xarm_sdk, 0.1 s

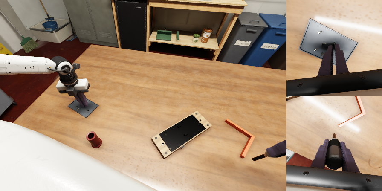R 410 -305 195, 0 0 -100, 51 -86 0, 30. L 399 491 30, 0 0 -100, 45 -89 0, 7. Base. Head 23 50. Camera 141 30 599, 59 25 -77, 39 -92 0
right.set_servo_cartesian([409.6, -305.3, 194.6, 179.9, 0.0, 30.5])
right.set_gripper_position(200)
left.set_servo_cartesian([398.7, 491.4, 29.9, -179.9, -0.3, 26.9])
left.set_gripper_position(46)
base.move(0.0, 0.0, 0.0)
head.move(22.7, 50.1)

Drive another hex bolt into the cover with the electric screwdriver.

right.set_servo_cartesian([409.5, -305.2, 195.5, 179.9, -0.1, 30.5])
right.set_gripper_position(133)
left.set_servo_cartesian([398.2, 490.1, 21.9, -179.9, -0.3, 26.4])
left.set_gripper_position(56)
